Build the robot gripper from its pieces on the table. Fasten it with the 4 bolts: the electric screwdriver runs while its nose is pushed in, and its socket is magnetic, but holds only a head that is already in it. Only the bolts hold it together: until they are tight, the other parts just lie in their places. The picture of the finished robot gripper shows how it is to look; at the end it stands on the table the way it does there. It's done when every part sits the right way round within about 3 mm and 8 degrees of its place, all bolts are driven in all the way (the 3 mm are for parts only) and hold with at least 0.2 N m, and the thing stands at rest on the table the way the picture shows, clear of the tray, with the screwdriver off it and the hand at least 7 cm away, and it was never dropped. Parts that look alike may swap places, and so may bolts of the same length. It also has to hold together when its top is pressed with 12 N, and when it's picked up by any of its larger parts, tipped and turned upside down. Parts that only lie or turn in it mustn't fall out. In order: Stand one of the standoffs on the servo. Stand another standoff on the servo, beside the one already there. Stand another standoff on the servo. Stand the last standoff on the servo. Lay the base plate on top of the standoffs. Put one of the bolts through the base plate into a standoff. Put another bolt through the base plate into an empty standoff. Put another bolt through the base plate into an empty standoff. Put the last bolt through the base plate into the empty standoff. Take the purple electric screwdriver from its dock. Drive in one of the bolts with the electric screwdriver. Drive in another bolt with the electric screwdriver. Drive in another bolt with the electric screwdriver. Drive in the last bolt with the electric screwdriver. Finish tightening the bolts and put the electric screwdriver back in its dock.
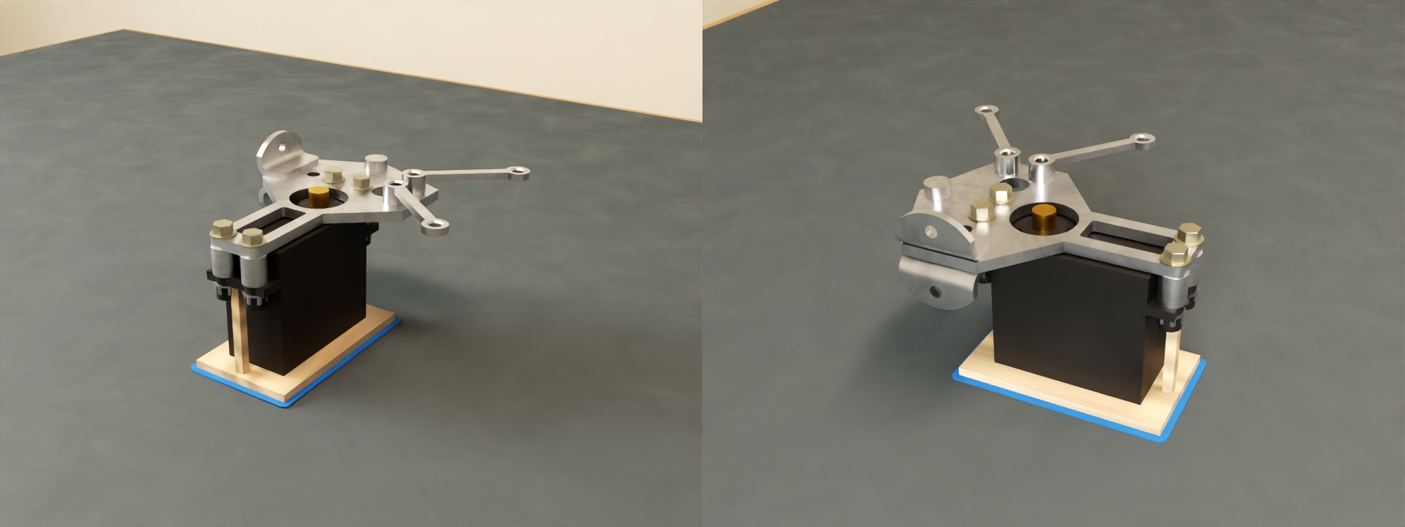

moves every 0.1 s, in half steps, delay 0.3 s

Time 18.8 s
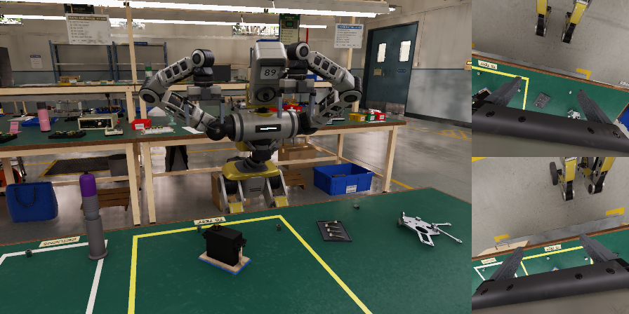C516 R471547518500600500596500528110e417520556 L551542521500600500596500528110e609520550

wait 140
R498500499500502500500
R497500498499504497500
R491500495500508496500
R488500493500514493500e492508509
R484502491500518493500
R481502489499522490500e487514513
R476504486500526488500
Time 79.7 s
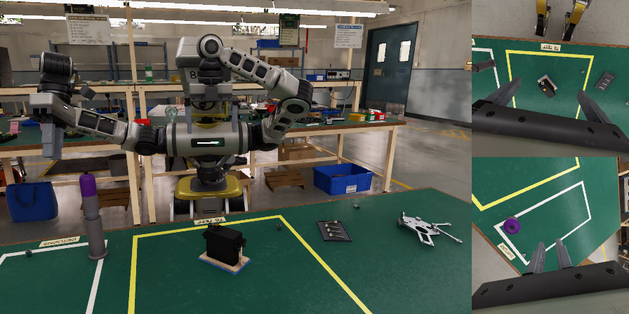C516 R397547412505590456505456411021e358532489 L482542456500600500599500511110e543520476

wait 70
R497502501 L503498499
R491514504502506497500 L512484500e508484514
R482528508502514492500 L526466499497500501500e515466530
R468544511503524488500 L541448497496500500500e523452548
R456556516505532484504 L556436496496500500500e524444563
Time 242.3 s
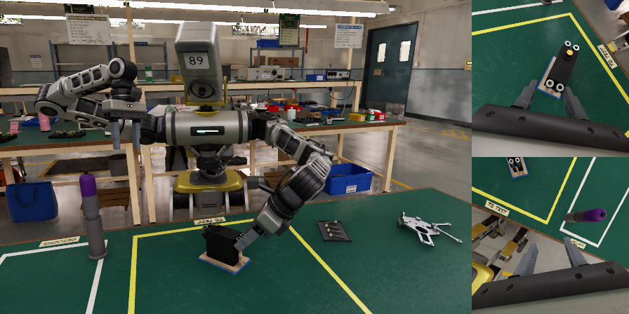C516 R422554458503597476442482421052e355523493 L502599412439576522534500594052e558566468

L505486499
hold
hold
hold
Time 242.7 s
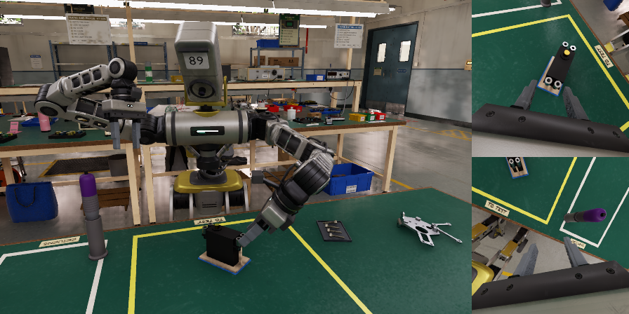C516 R422554458503597476442482421052e355523493 L504596412439576522534500594052e558564468

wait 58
R500496500 L500496500
R500486500e500486500 L500486500
R500470500e500468500 L500470500e500470500
R500456500e500454500 L499456502e500456500
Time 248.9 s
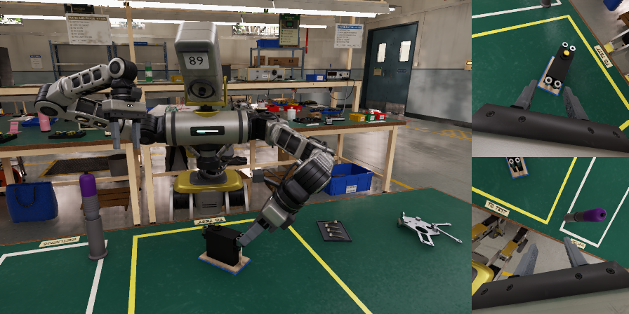C516 R422554458503597476442482421052e355523493 L504596412439576522534500594052e558564468

R500448500e500446500 L499448502e500446500
R500440500e500440500 L500442500e500438500
R500436500e498434499 L501438498e500434500
R500438500e497434498 L500438500e499436502
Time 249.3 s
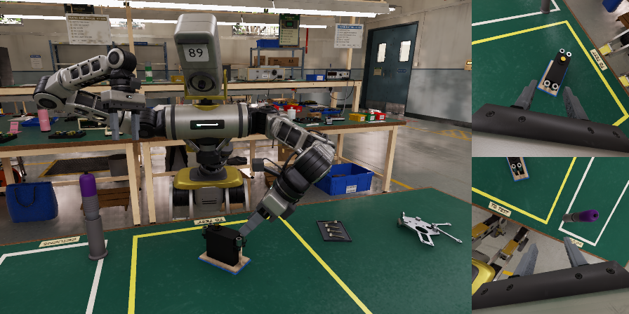C516 R422546458503597476442482421052e355517493 L504588412439576522534500594052e558558468

R500444500e494436494 L500442500e496442502
R500452500e492444493 L500452500e496452502
R500464500e491456492 L500464500e496462502
R500480500e491472492 L500480500
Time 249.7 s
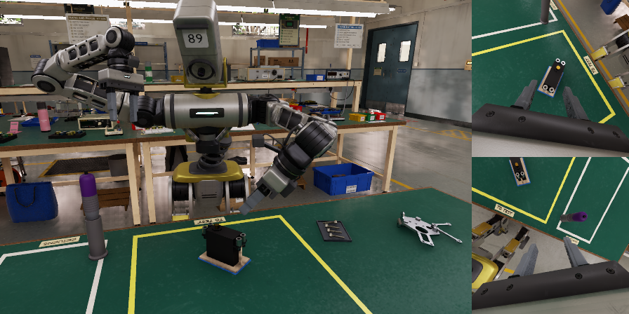C516 R422533458503597476442482421052e356505494 L504575412439576522534500594052e559544468

Le496492502
hold
hold
L500498500
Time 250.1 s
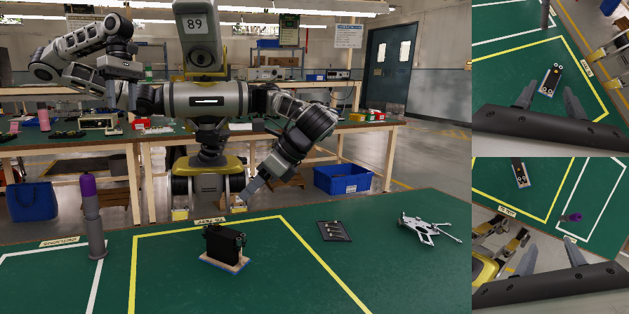C516 R422526458503597476442482421052e356496493 L504568412439576522534500594052e559536468

hold
hold
hold
hold
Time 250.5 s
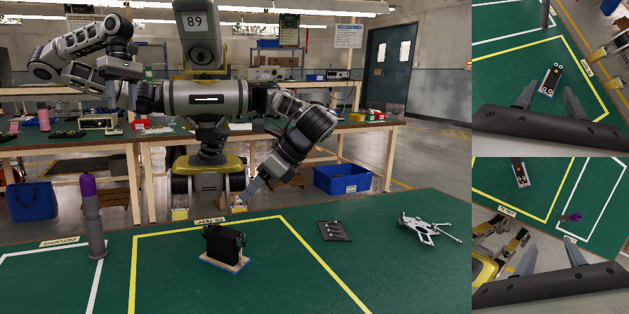C516 R422526458503597476442482421052e355496493 L504568412439576522534500594052e558536468

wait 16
L500496500
L504482500501498498500
L512466503505494496500
L539460513511484490500
L566462522515474483500
L587472533518470481500
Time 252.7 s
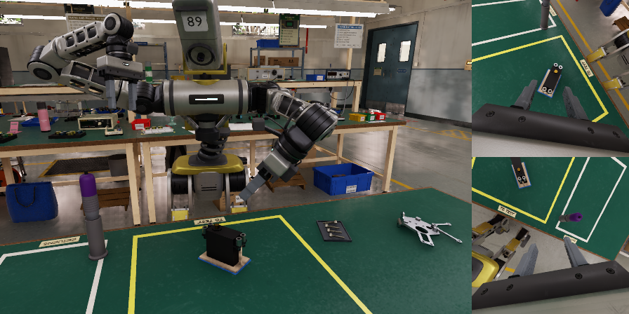C516 R422526458503597476442482421052e355496493 L505567412439576522533500594052e559535468

L596486538518468481496
L605496543517468482500
L610500546515470483496
L610504546515470483500
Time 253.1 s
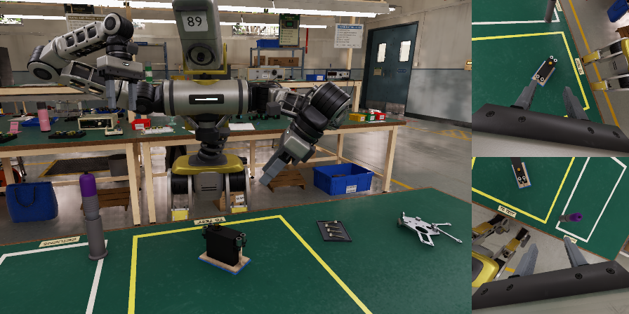C516 R422526458503597476442482421052e355496493 L517559416444580520517488598052e568531472

L607508542515470483496
L605514538514472485500
L600518535512472484496
L599522537512470484500
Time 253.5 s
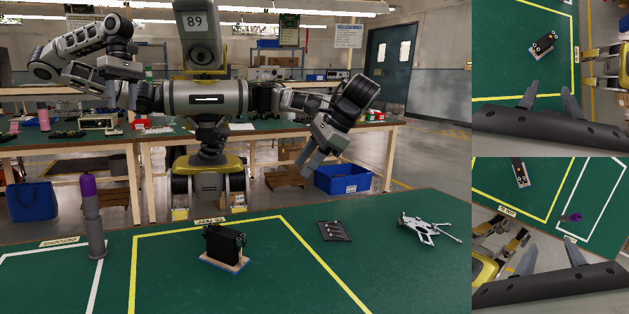C516 R422526458503597476442482421052e355496493 L540559426451585517491476597044e582530485

L598524542511470485497
L602526544511470485500
L606524544511470485496
L607526539509470484500
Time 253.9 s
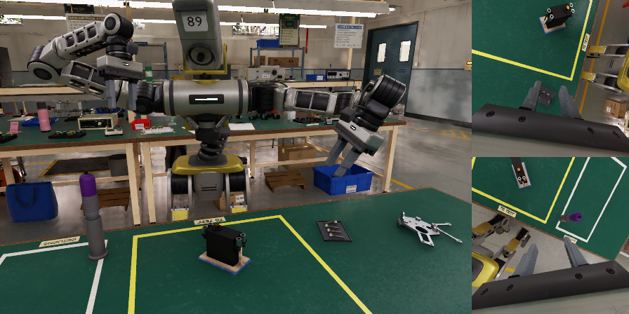C516 R422526458503597476442482421052e355496493 L562563434457589514467470589036e591530496

L606532537508470486496
L604538540508470486500
L604540545508468486496
L599544544506468485500
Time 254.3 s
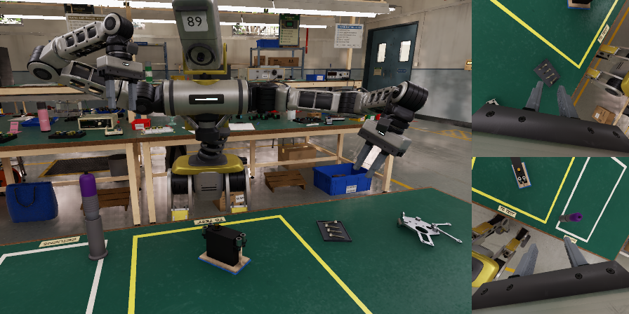C516 R422526458503597476442482421052e355496493 L585568443464592512444468577029e596529507

L592550540506468485500
L585556536505466484500
L579564535505466484500
L564566529505468487500
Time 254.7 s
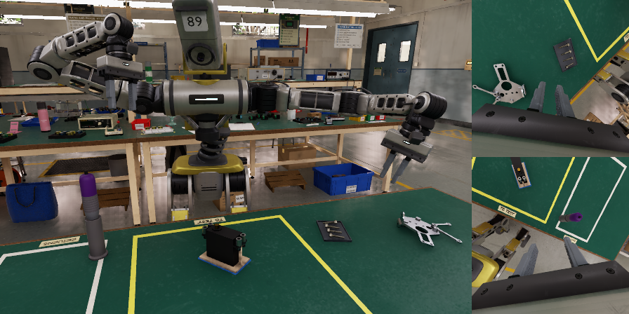C516 R422526458503597476442482421052e355496493 L607577452470595510425471559021e599530514

L545564522503474490500
L521554512501486494500
L504540505
L497522501
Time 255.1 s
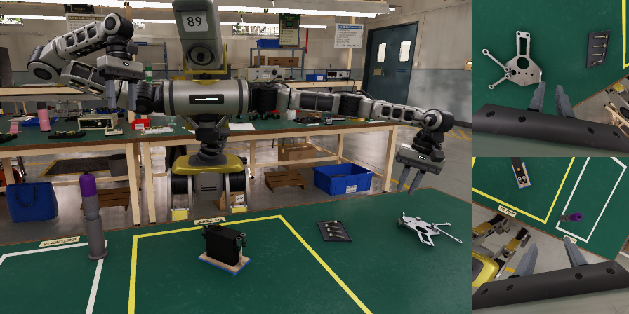C516 R422526458503597476442482421052e355496493 L623590460478597507410477538021e600532518

hold
hold
hold
hold
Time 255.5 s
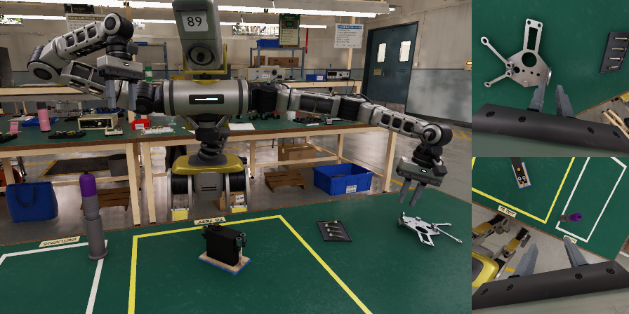C516 R422526458503597476442482421052e355496493 L626599461480598507408479532021e599534518

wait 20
L500502500
L501514498
L499528497501500498500
L497536498503500499500
L497538498
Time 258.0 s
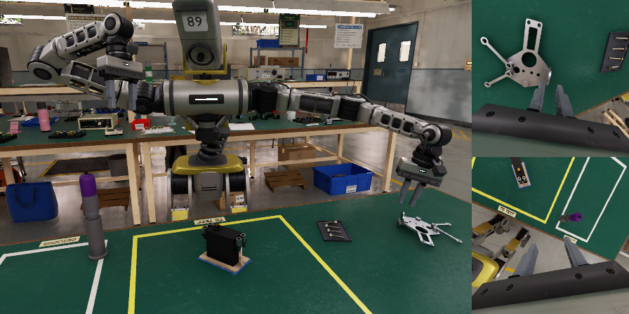C516 R422526458503597476442482421052e355496493 L626599461480598507408479532021e600534518

L497534501
L497526501
L498512499
hold
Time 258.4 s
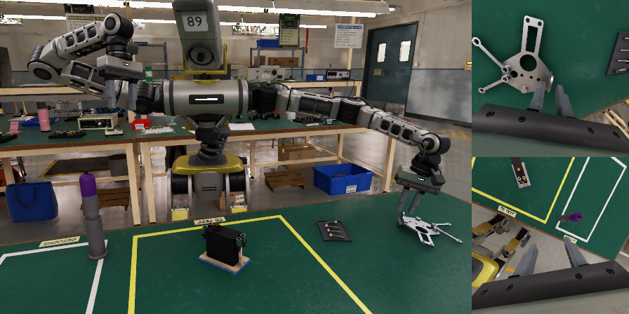C516 R422526458503597476442482421052e355496493 L625606461481598508408479532021e599537516

L500500500
hold
hold
hold
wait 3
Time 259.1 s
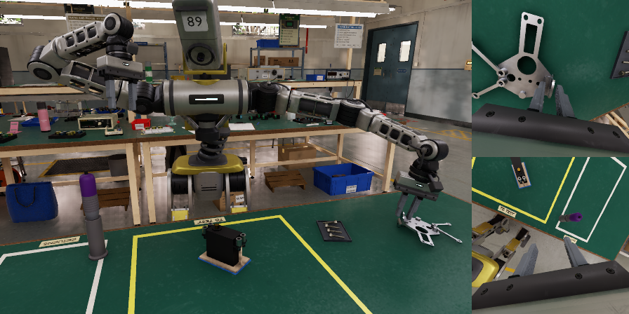C516 R422526458503597476442482421052e355496493 L625609461481598508408479532021e598538516

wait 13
L499500502
L497498501500500500479
L499498502
hold
hold
hold
hold
